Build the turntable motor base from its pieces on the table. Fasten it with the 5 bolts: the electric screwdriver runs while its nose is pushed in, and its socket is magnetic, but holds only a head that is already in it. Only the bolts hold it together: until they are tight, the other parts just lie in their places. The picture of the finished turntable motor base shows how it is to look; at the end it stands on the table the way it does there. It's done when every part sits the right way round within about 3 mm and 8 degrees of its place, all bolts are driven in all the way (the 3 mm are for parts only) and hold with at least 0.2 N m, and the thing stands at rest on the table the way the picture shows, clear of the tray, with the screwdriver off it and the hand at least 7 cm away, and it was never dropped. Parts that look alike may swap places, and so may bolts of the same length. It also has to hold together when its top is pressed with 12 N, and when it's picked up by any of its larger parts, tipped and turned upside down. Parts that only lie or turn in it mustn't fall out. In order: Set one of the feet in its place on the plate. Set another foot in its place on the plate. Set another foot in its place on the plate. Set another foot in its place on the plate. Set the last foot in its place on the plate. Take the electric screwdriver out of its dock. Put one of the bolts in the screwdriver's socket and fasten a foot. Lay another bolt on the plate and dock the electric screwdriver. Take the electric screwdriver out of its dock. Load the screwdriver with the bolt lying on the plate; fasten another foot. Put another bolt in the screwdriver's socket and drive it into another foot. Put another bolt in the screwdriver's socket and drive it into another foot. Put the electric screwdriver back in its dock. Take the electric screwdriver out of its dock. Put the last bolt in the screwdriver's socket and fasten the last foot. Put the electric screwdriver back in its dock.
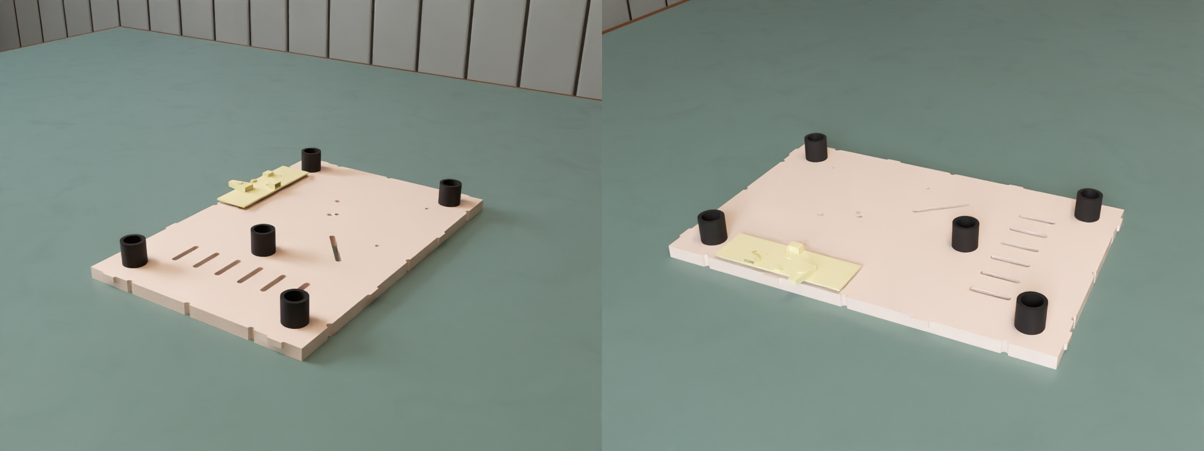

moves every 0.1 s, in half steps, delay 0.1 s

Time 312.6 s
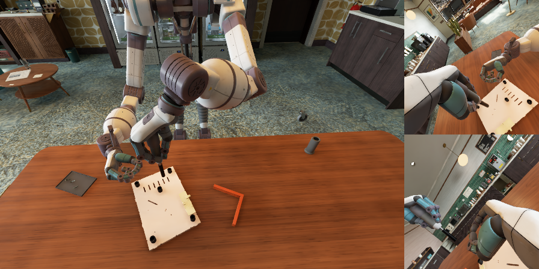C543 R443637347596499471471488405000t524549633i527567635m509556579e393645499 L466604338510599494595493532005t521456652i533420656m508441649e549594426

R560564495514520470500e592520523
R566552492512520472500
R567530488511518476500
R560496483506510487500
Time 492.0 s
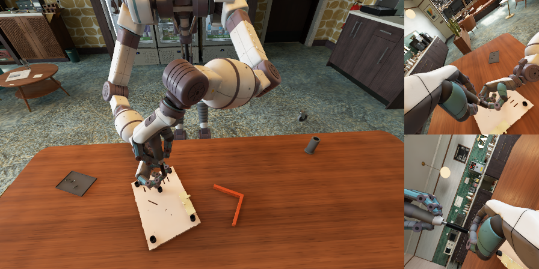C543 R466639342587479455455507411000t526550633i529566635m509556578e373633484 L466607342508600497595493531018t521461652i534420654m508425655e560587424

hold
hold
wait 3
L498496500
L498494500
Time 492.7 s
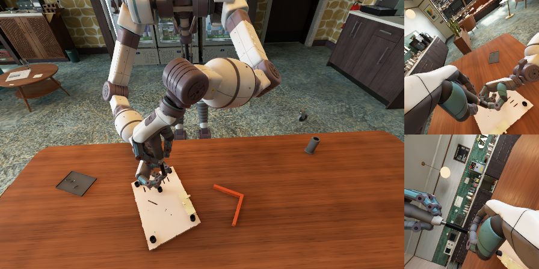C543 R466639342587479455455507411000t526550633i529566635m509556578e373633484 L466607342508600497595493531018t521461652i534420654m508425655e560587424

L500492500
L500492500
L500492500
L500490500
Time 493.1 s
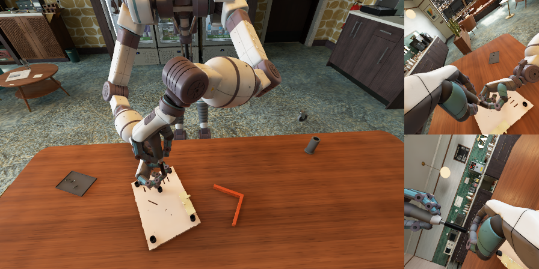C543 R466639342587479455455507411000t526550633i529566635m509556578e373633484 L465606341508600497595493531018t521461652i534420654m508425655e560586424

L500490500
L500490500
L500490500
L502488498
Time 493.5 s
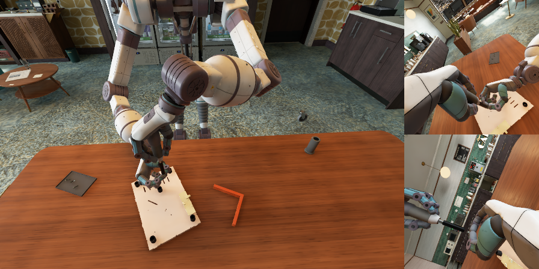C543 R466639342587479455455507411000t526550633i529566635m509556578e373633484 L465604341508600497595493531018t521461652i534420654m508425655e560585424

L503488493
L504488489
L504488487
L502488488
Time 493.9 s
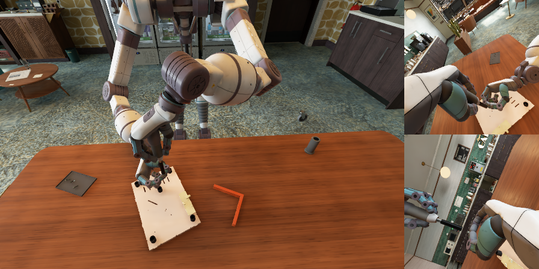C543 R466639342587479455455507411000t526550633i529566635m509556578e373633484 L466602339508600497595493531018t521461652i534420654m508425655e560584423

L503490490
hold
hold
L500498500
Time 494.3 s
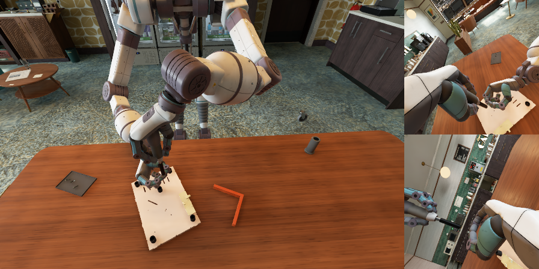C543 R466639342587479455455507411000t526550633i529566635m509556578e373633484 L466601338508600497595493531018t521461652i534420654m508425655e559583422

hold
hold
Rt501509495
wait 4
Li496523491
hold
hold
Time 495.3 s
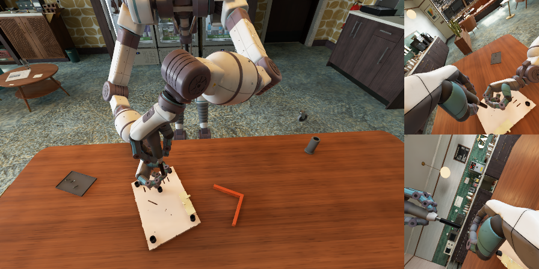C543 R466639342587479455455507411000t526550633i529566635m509556578e373633484 L466601338508600497595493531018t521461652i533420654m508425655e559583422

hold
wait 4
L499502508
L498508516
L497514523
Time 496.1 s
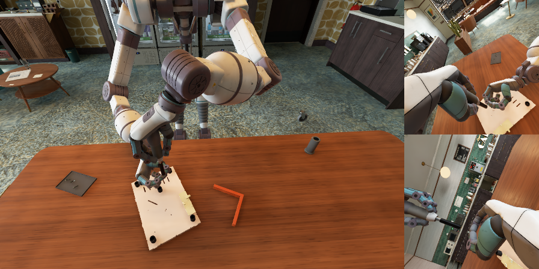C543 R466639342587479455455507411000t526550633i529566635m509556578e373633484 L466602339508600497595493531018t521462652i533420654m508425655e560584423

L499514520
L500510514
R500500500 L501508506
L500506502
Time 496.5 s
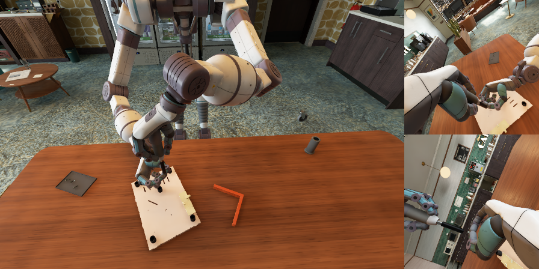C543 R466639342587479455455507411000t526550633i529566635m509556578e373633484 L466604342508600497595493532018t521462652i533420654m508425655e561586424

hold
hold
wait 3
L500498500498500500500
hold
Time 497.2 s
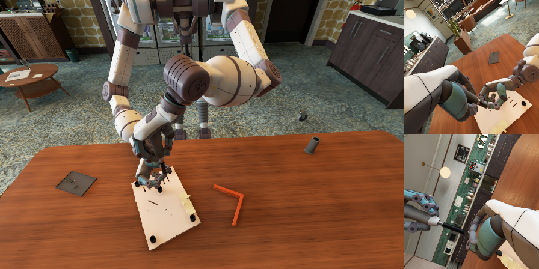C543 R466639342587479455455507411000t526550633i529566635m509556578e373633484 L466605342508600497595493531018t521462652i533420654m508425655e561586425

hold
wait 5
L498498498
L495500495
L493500495
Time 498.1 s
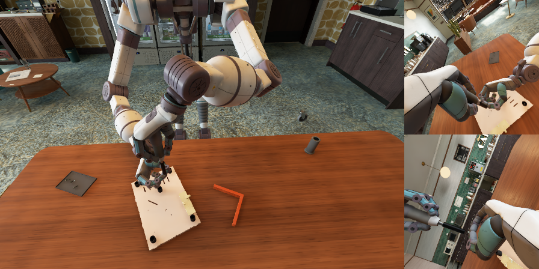C543 R466639342587479455455507411000t526550633i529566635m509556578e373633484 L466605342508600496595493532018t521462652i533420654m508425655e561587425

L496502499t504469488
L500502500
L502502500
L502502500
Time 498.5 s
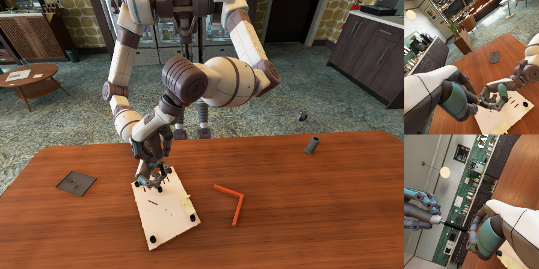C543 R466639342587479455455507411000t526550633i529566635m509556578e373633484 L465606342508600496595493531018t521461652i533420654m508425655e560587424

hold
L498502500
L498502500
hold
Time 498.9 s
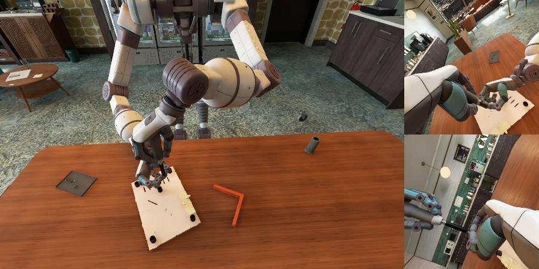C543 R466639342587479455455507411000t526550633i529566635m509556578e373633484 L465607341508600496595493532018t521461652i533420654m508425655e560587425

L500502500
L502502500
hold
R500498500 L500496500
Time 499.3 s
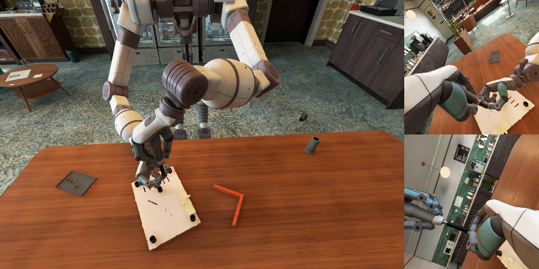C543 R466639342587479455455507411000t526550633i529566635m509556578e373633484 L465608341508600496595493531018t521461652i533420654m508425655e560587425

hold
hold
L500500502
hold
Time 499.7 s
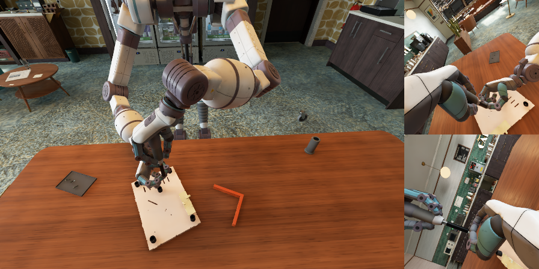C543 R466639342587479455455507411000t526550633i529566635m509556578e373633484 L465607341508600496595493532018t521461652i533420654m508425655e560587425

hold
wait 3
L502500502
L502500502500490500500
L502500502500476500500t505469488
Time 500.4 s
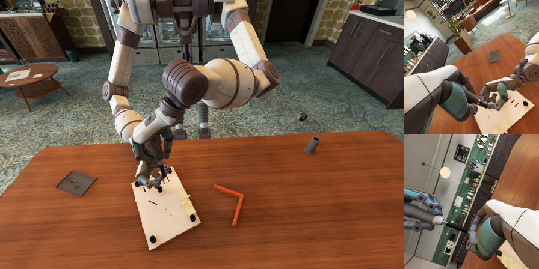C543 R466639342587479455455507411000t526550633i529566635m509556578e373633484 L466607342508600496594493534018t521461652i533420654m508425655e561588425

L500500500500466500500
L500500500500462500500i498523492
L500500502500460500500
L500502502500460500500
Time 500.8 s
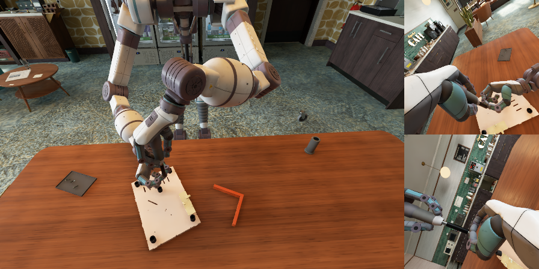C543 R466639342587479455455507411000t526550633i529566635m509556578e373633484 L466607341509600499584493553018t521461652i534420654m508425655e561589426

L500502502500460500500
L498500502500462500500
L498500502498462498500t506469488
Rt501507496i500494496 L500500502498460498500
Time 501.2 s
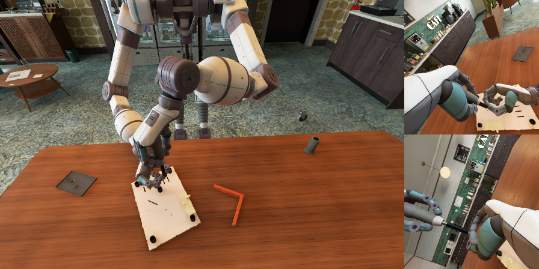C543 R466639342587479455455507411000t525550633i529566635m509556578e373633484 L466608342508600502566493574018t520462652i535421654m509425655e561592428

Rm500500501 L500500500500460500500
Rm500500502 L500500500500460500500
L500498502500462498500
L498500502500466498500
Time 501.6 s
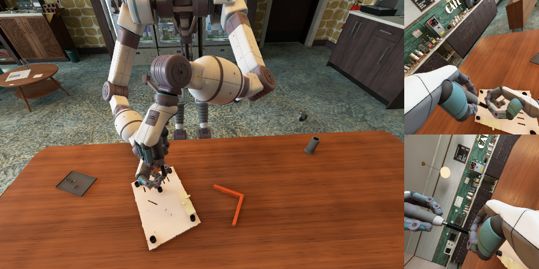C543 R466639342587479455456507411000t525550633i528566635m509556580e373633484 L466608342508600504540493591018t520461652i535421654m509425655e557594428

Ri501493496 L498498502498472500500
Rt501507496 L498500502498476500500t507469487
L500498500500484498500
Rt501508496 L500496500500490498500i495522491
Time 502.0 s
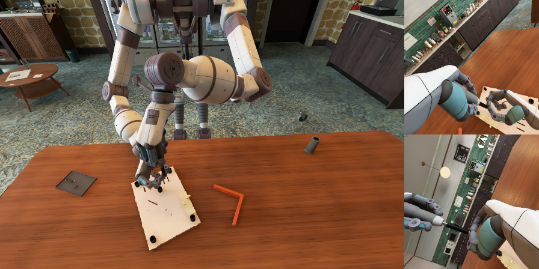C543 R466639342587479455456507411000t525551633i528566635m509556580e373633484 L466608342507600505524493597018t521462652i535421654m509425655e555595428

L500494500t506469488
Ri502492496m500500499
Rt502509495
hold
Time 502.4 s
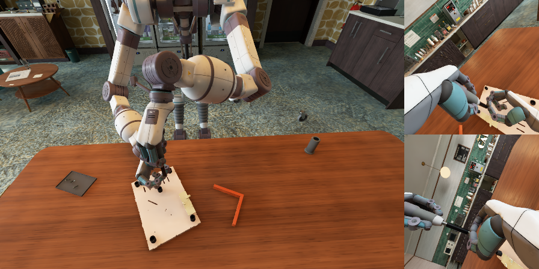C543 R466639342587479455455507411000t525551633i528566635m509556580e373633484 L466607342508600505522493597018t522462652i534420654m508426655e554595428

Ri501491495m500500499
hold
hold
L500496500
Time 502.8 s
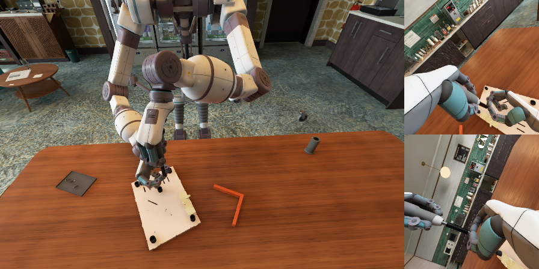C543 R466639342587479455455507411000t525551633i528566635m509556579e373633484 L466607342508600505522493597018t522462652i534420654m508426655e554595428

L500494500
hold
hold
hold
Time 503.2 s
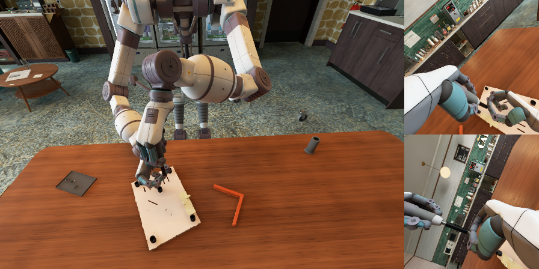C543 R466639342587479455455507411000t525551633i528566635m509556579e373633484 L466607342508600505522493597018t522462652i534420654m508426655e554595428

hold
Lt504469488
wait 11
Lt504469488
hold
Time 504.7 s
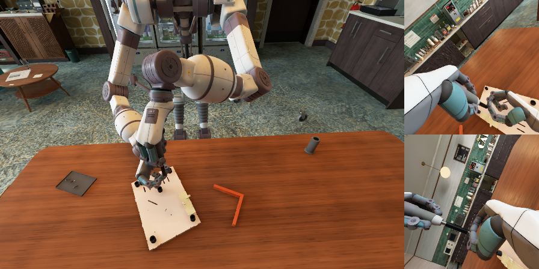C543 R466639342587479455455507411000t525551633i528566635m509556579e373633484 L466607342508600505522493597018t522462652i534420654m508426655e554595428

hold
hold
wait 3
Lt504469488
L498500500500500502500
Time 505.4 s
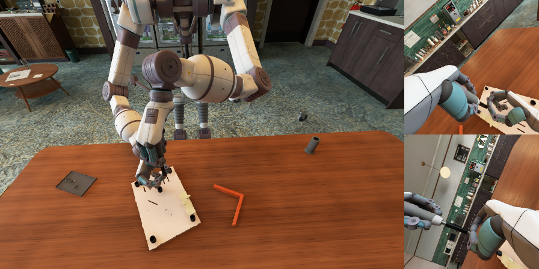C543 R466639342587479455455507411000t525551633i528566635m509556579e373633484 L466607342508600505522493597018t522462652i534420654m508426655e554595428

hold
Rt502509496 L498502500
L500502500
hold
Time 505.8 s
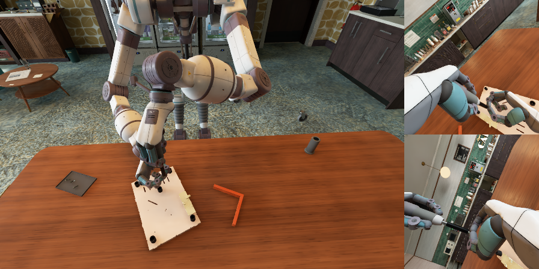C543 R466639342587479455455507411000t525551633i528566636m509556579e373633484 L466607342507600505522493597018t522462652i534420654m508426655e554595428

L500502502500504500500
L500500500498516500500
L500500500498528500500e524492500
L500500500500536500500
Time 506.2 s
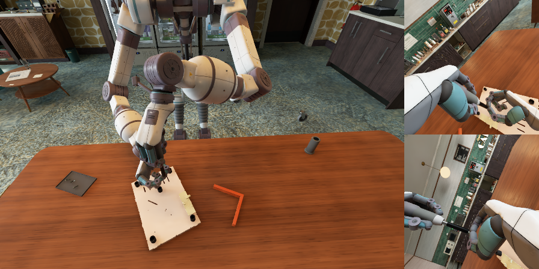C543 R466639342587479455455507411000t525551634i528566636m509556579e373633484 L466608342507600504529494596018t522462652i534420654m508426655e555596428

L502500500500540500500
L502500500500540502500
L500500500500540502500
L500502500502540502500
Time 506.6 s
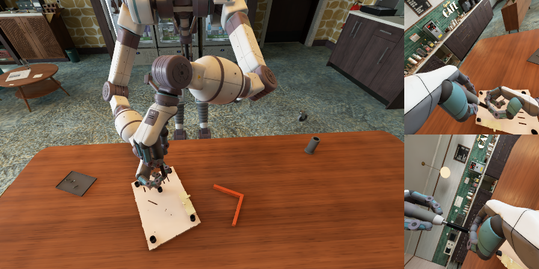C543 R466639342587479455455507411000t525551634i528566636m509556579e373633484 L466608342508600501556494582018t522462652i534420654m508426655e560593428

L500502500502540500500t504469488
L502500500500540500500
L500500500500540502500
L500500498500538502500
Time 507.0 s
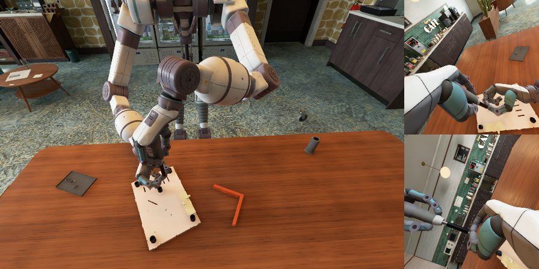C543 R466639342587479455455507411000t524551634i528566636m509556579e373633484 L466608342509600499577494563018t521462652i534420654m508426655e562591427

L500502500500538500500
L500502500500538500500
L500502500500534500500
L500500498502528500500
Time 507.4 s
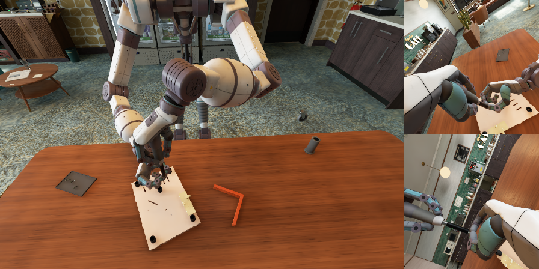C543 R466639342587479455455507411000t524551634i528566636m509556579e373633484 L465608342508600497591494541018t521462652i534420654m508426655e562589426

L500498498500520500500
Ri502491494 L500498500500512500500
Rt501508495 L500498502500506500500
hold
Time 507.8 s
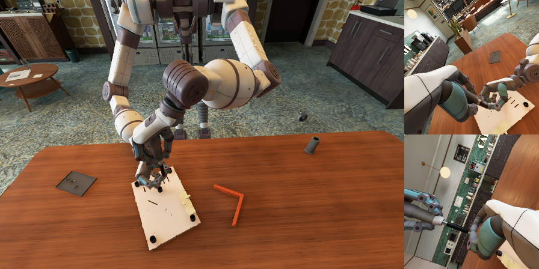C543 R466639342587479455455507411000t525551634i528566636m509556579e373633484 L465608341508600497594494532018t521462652i534420654m508426655e561587425

hold
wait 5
L500496500
L500494500
hold
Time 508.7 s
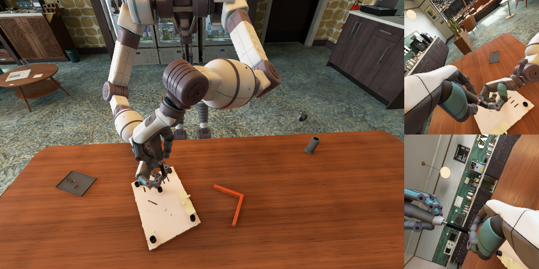C543 R466639342587479455455507411000t525551634i528566636m509556579e373633484 L465607341508600497595494532018t521462652i534420654m508426655e561587425

hold
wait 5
L502498502
hold
L500500502
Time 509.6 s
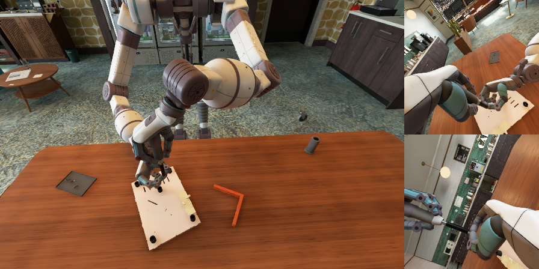C543 R466639342587479455455507411000t525551634i528566635m509556579e373633484 L466607342508600497595494532018t521462652i534420654m508426655e561587425

L500502500
L500506500
L500506500
L500506500
